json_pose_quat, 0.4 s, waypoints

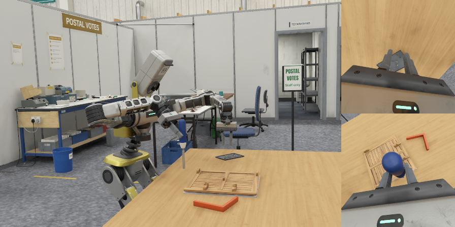R 455 -232 243, 71 1 -70, 2 -100 0, 33. L 447 248 111, 0 -1 -100, -96 -29 0, 32. Base. Camera 1326 -1593 529, -56 82 -12, 83 56 -4
{"right": {"position": [0.455, -0.232, 0.243], "rotation": [0.003, -0.922, -0.009, -0.388], "gripper": 0.033}, "left": {"position": [0.447, 0.248, 0.111], "rotation": [0.004, 0.802, -0.598, 0.001], "gripper": 0.032}, "base": [0.000, 0.000, 0.000]}

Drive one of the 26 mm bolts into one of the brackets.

{"right": {"position": [0.451, -0.239, 0.244], "rotation": [0.001, -0.921, -0.006, -0.389], "gripper": 0.024}, "left": {"position": [0.451, 0.241, 0.111], "rotation": [0.004, 0.802, -0.597, 0.002]}}
